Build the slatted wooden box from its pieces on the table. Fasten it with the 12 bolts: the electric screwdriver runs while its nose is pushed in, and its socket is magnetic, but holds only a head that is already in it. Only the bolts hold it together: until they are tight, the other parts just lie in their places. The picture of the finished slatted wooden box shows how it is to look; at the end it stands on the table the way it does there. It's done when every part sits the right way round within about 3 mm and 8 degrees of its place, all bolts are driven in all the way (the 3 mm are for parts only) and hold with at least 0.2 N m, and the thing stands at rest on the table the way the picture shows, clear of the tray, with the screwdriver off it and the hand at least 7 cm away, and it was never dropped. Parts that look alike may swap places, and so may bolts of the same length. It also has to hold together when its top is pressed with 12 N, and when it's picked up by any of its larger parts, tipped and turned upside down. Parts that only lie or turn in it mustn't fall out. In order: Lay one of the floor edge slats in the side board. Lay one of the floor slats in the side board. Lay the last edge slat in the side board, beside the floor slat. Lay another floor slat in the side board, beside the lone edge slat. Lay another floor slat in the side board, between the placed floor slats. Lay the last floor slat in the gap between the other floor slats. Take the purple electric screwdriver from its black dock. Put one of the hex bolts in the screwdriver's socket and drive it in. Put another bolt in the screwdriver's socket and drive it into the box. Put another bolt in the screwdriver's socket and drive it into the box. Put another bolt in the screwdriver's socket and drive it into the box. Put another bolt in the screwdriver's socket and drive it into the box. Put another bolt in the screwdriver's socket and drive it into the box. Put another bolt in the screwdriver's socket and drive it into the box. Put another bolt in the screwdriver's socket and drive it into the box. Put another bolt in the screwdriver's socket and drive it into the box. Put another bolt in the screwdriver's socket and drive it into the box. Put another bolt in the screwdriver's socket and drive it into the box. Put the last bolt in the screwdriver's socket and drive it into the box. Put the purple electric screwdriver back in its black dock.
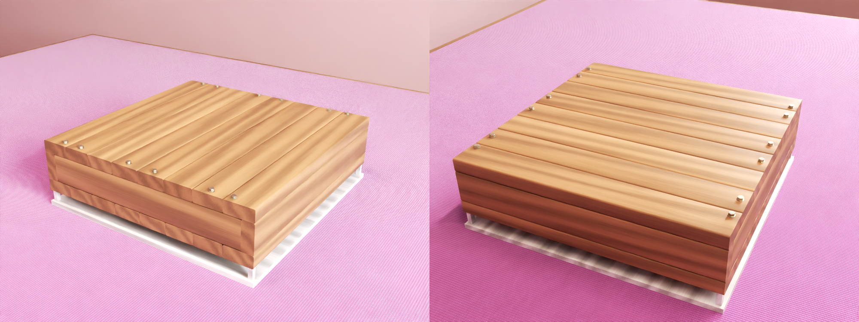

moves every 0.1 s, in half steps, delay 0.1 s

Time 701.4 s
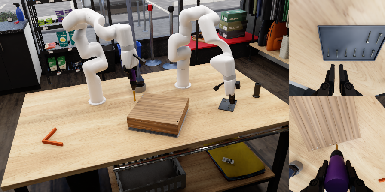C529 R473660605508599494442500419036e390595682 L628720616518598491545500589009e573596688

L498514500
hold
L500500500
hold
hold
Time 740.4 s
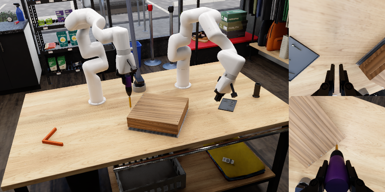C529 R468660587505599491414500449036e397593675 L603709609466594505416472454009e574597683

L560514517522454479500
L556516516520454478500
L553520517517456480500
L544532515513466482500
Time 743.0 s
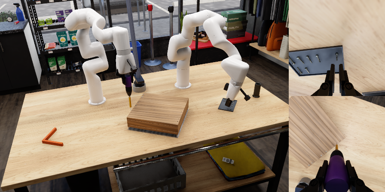C529 R468660587505599491414500449036e397593675 L621723614483598512444500417009e578601675

hold
hold
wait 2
R502500500
R502504500
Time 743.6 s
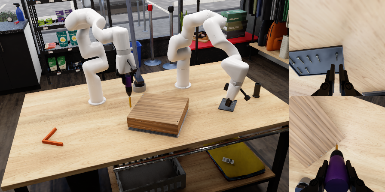C529 R468660587505599491414500449036e397593675 L621723614483598512444500417009e578601675

R502508499
R502506499
R500504500
R500502502
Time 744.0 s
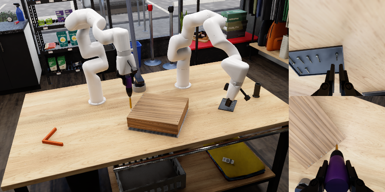C529 R468662587505599491414500449036e398593675 L621723614483598512444500417009e578601675

R500502502
R502500500
R500500500
R500500498
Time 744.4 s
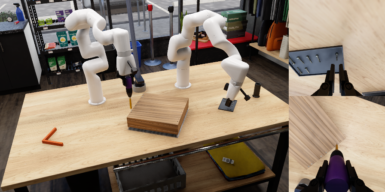C529 R468662587505599491414500449036e397593675 L621723614483598512444500417009e578601675

hold
hold
hold
hold
hold
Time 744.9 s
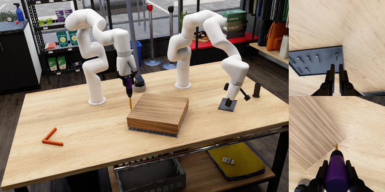C529 R468663587505599491414500449036e398593675 L621723614483598512444500417009e578601675

R500498500
hold
hold
hold
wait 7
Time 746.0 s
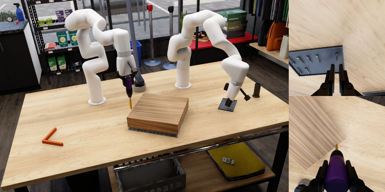C529 R468663587505599491414500449036e398593675 L621723614483598512444500417009e578601675

hold
hold
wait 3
R500500500
R500506500
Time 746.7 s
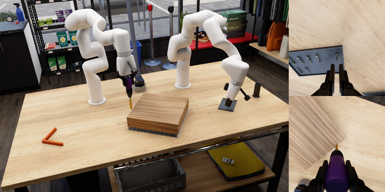C529 R468663587505599491414500449036e398593675 L621723614483598512444500417009e578601675

R500510500
R500512500
R500510500
R500512502
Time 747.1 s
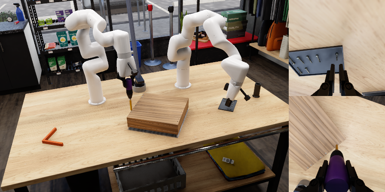C529 R468665587505599491414500449036e398593674 L621723614483598512444500417009e578601675

R500510500
R500510500
R500510500
R500512502
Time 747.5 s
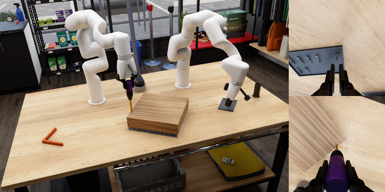C529 R468667587505599491414500449036e398593674 L621723614483598512444500417009e578601675

R498514501
R497512503
R497512503
hold
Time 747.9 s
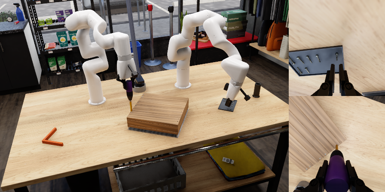C529 R468668587505599491414500449036e398593674 L621723614483598512444500417009e578601675

R498512501
hold
hold
hold
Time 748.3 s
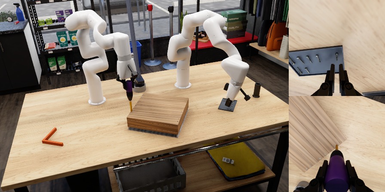C529 R468668587505599491414500449036e398593674 L621723614483598512444500417009e578601675

hold
hold
R498512501
hold
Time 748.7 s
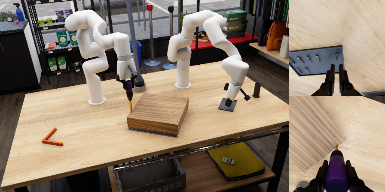C529 R468668587505599491414500449036e398593674 L621723614483598512444500417009e578601675

hold
R498512501
hold
hold
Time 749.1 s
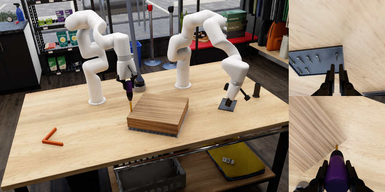C529 R468668587505599491414500449036e398593674 L621723614483598512444500417009e578601675

R500512502
hold
R498512501
R498512501
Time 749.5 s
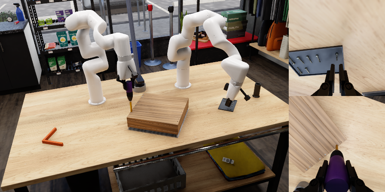C529 R468669587505599491414500449036e398593674 L621723614483598512444500417009e578601675

hold
hold
hold
R498512501
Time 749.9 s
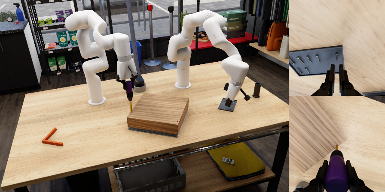C529 R468669587505599491414500449036e398593674 L621723614483598512444500417009e578601675

hold
R498512501
hold
R498514501
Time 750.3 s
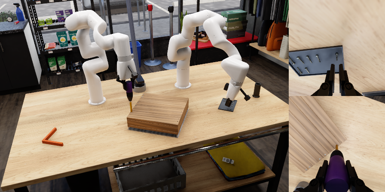C529 R468669587505599491414500449036e398593674 L621723614483598512444500417009e578601675

hold
hold
hold
hold
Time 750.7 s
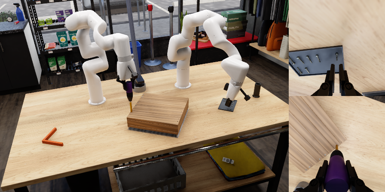C529 R468669587505599491414500449036e398593674 L621723614483598512444500417009e578601675

hold
hold
R498514501
hold
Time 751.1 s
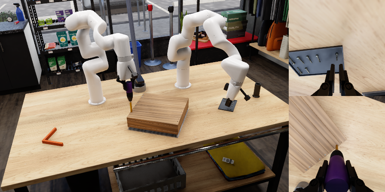C529 R468669587505599491414500449036e398593674 L621723614483598512444500417009e578601675

hold
hold
hold
hold
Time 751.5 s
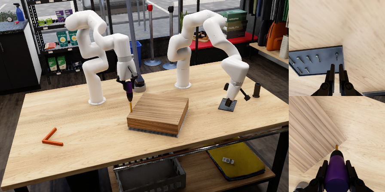C529 R468670587505599491414500449036e398593674 L621723614483598512444500417009e578601675

hold
R498514501
hold
hold
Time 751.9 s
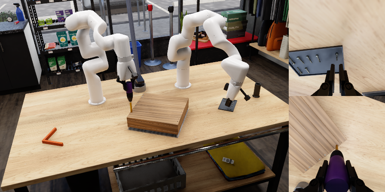C529 R468670587505599491414500449036e398593674 L621723614483598512444500417009e578601675

hold
hold
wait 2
L500504500498500501500
L500506500495500503500
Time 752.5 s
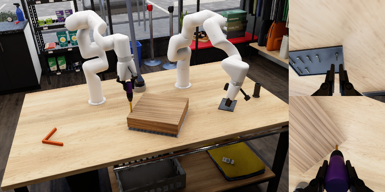C529 R468670587505599491414500449036e398593674 L621723614483598512444500417009e578601675

L501512502492500506500
L501512502488500507500
L503514503488500507500
L500510500490500506500
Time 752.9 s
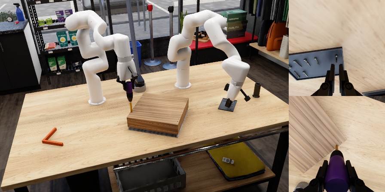C529 R468670587505599491414500449036e398593674 L621725614479598507444494417009e579602676

L500510500
L500512500498500501500
L500512498
L500512500
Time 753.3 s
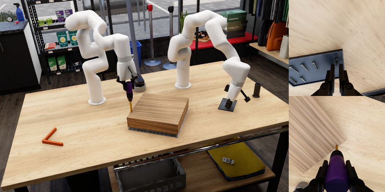C529 R468670587505599491414500449036e398593674 L621727614477597502444489418009e581602675

L502508500502500499500
L503504505505500497500
L503502505510500492500
L501502504517500490500
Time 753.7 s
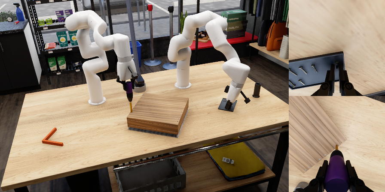C529 R468670587505599491414500449036e398593674 L622729614477597504444490418009e581603674

L496500499515500491500
hold
hold
hold
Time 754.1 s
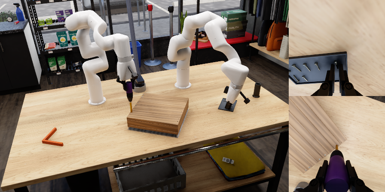C529 R468670587505599491414500449036e398593674 L622729615483598512444500417009e580603673

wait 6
L500502500
L500504500
L498506500
L500500500
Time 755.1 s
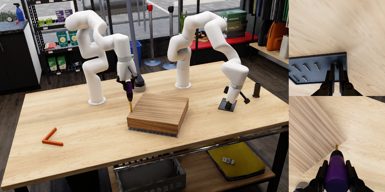C529 R468670587505599491414500449036e398593674 L622729615483598512444500417009e580603672

hold
hold
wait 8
R499508504 L500500500500500500495
R499498504
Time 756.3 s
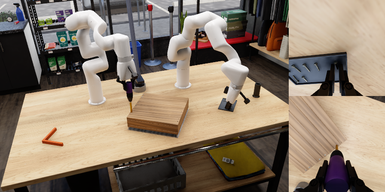C529 R468670587505599491414500449036e398593674 L622729615483598512444500417009e580603672

R499484504
R500470502
R501456502
R502456499
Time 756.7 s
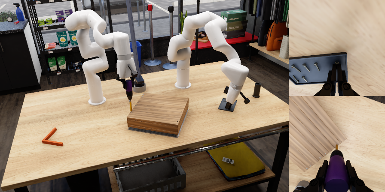C529 R468666587505599491414500449036e397593675 L622729615483598512444500417002e580603672

R500474502
hold
R500494500
hold
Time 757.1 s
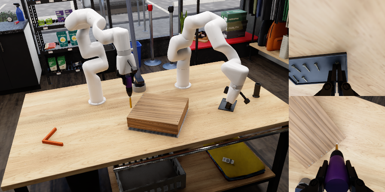C529 R468661588505599491414500449036e397593675 L622729615483598512444500417002e580603672

hold
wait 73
R506496499500502500500 L498494500
R517494498501506496500 L498482500500502500500
R536490496501510494500 L495470497498506501500
